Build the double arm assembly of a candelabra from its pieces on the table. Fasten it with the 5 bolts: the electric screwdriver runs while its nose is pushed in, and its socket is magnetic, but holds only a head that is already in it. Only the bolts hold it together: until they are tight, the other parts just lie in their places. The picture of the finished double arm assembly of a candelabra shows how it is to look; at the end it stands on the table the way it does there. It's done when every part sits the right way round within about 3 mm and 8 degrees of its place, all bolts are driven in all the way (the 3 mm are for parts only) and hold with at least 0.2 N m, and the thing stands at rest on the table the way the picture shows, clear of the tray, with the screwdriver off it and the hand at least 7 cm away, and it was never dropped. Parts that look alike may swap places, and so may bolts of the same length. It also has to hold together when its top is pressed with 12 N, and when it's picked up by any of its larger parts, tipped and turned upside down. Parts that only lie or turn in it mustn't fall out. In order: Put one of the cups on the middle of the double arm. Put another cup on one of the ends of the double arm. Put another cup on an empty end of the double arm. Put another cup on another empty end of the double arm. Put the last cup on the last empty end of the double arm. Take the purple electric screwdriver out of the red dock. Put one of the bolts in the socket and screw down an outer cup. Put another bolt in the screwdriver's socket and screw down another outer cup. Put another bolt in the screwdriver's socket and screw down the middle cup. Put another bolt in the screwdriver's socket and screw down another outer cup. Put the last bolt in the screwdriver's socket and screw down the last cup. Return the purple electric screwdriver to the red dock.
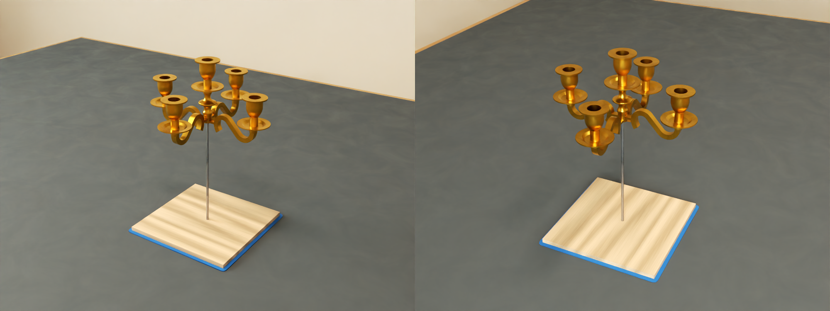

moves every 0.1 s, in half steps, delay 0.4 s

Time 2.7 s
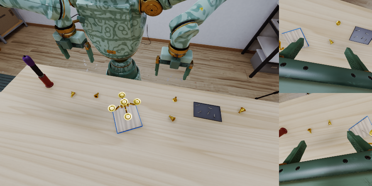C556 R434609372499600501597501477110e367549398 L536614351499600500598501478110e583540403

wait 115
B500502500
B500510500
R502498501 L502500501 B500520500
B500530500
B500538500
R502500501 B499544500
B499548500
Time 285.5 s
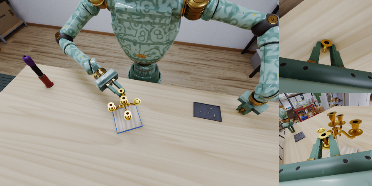C556 R483634342575515435434507425018e393621430 L647673338510599507556500417021e642582396

L500500500
hold
hold
hold
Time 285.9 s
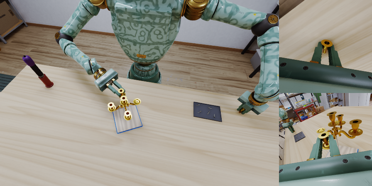C556 R483634342575515435434507425018e393621430 L647673338510599507556500417017e642582396

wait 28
R500500500
R500502500
hold
R500502500
hold
hold
R501500503
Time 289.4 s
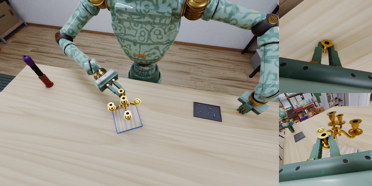C556 R483635342575515435434507425018e393621430 L647673338510599507556500417017e642582396

R499502502
R500502500
R500502500
R499500502
hold
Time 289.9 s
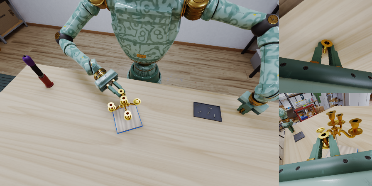C556 R483635342575515435434507425018e393621429 L647673338510599507556500417017e642582396

hold
hold
hold
hold
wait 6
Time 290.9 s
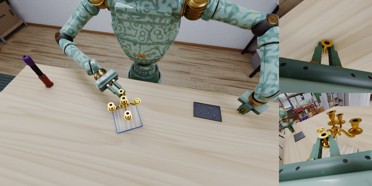C556 R483635342575515435434507425018e393621429 L647673338510599507556500417017e642582396

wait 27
R500500500500500500518
hold
hold
hold
R497500501 L500496500
R489498511 L499484502
R476494522 L493470501499502502500
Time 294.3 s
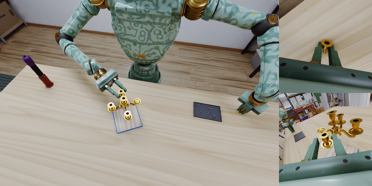C556 R484635342575514435434507425036e393621429 L647673338509599507556500417017e642582396

R452490539500502500500 L465458501498514506500
R430488549498504499526 L435454500495528511500
R413490553498506499500 L412454499492542519500
R406492555496508498500 L401460499491552522500
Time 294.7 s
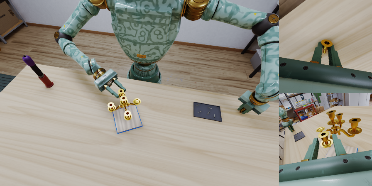C556 R481635344575515435434507425036e391618432 L646670338509599506556500417017e642581397

R405496552496510498500 L395468498486558524500
R406502550496512498500 L390472498481564525500
R402506549496512498500 L390472500477570525500
R399508547494512500500 L389472502472572525500
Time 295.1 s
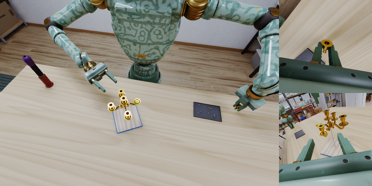C556 R466633353572514432431506428062e382606440 L632662337501600501535501406017e644578401

R400504543494514500500 L393474502467572523500
R400504543494514498500 L395474498461572521500
R399502545494514498500 L398474495458570519500
R397502546496516500500 L403476495454568518500
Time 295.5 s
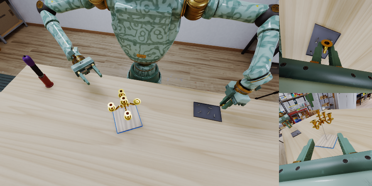C556 R443634365565511425424505435062e375587457 L607655337479597489482485403017e645576404

R396502548496516500500 L402478497448568516500
R400504548494516498500 L402478501445564514500
R400508548494516498500 L402476501442560511500
R400508548494514500500 L404472502438556509500
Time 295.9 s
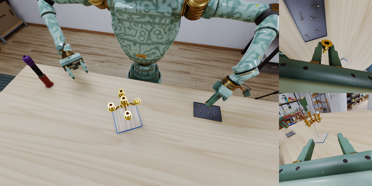C556 R424635373558508419418504442062e375580464 L588651335460589479445458427017e645576404

R398504549494514500500 L400470500434554508500
R399502547494514498500 L400468496431552506500
R400502548496514498500 L396468494429546504500e479526457
R402502549496514498500 L394468496428542503500
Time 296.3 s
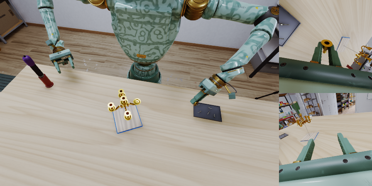C556 R403636383548505413412503452062e376572470 L567646334441574468427434480017e644577402

R409502543496512500500 L398470501434536503500
R416504537496510500500 L410476504441528502500
R414504536496510498500 L410476502441524502500
R411502537496508498500 L406472498439520501500
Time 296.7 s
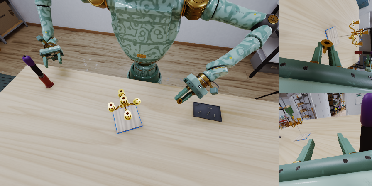C556 R381636394540502408408502461062e376570472 L545639333426554459432438540017e641582396

R422502527498506499500 L400470496439516501500
R452502506498504499500 L401472494444514501500
R480500492 L412482492455510499500e434578477
R495500491 L429494493470504499500
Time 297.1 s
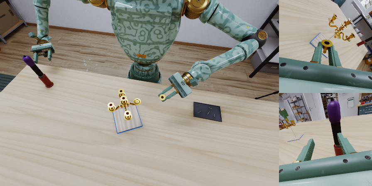C556 R363637402533500406406502467062e376573471 L525633333417535456445465576017e635595388

L451504493483502500500
L473508493
L487506495
hold
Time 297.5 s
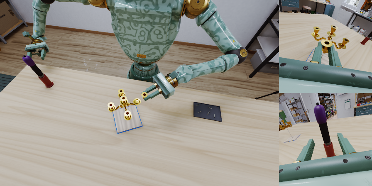C556 R353637403531499405405502469062e375578469 L505628332413519454452496588017e622613383

L500500500
hold
hold
hold
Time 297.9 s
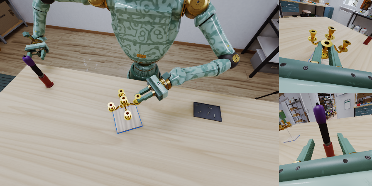C556 R354637403531499405405502469062e375578468 L500629330413517453453501588017e616618381

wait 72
L498500499497500501500
L498504499
L497506501497500497500
L497508501
L496508500497500497500
L498508499
L500506500
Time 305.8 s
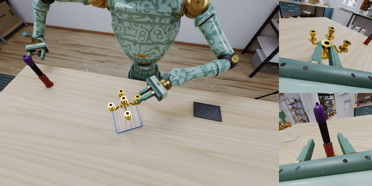C556 R353637403531499405405502469062e375578468 L500630330413516453453502588017e615619381

hold
L499502502
L500502500
L502502501
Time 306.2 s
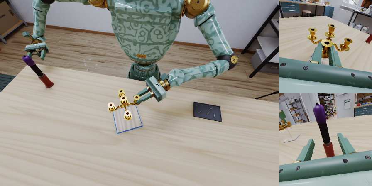C556 R353637403531499405405502469062e375578468 L499632330414517453453504588017e614620381

L502502501
L500500500
hold
hold
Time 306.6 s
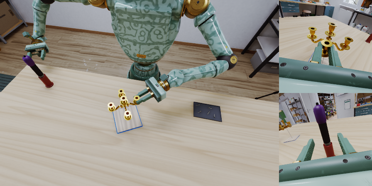C556 R353637403531499405405502469062e375578468 L499633330413517453453504588017e614620381

hold
hold
hold
hold
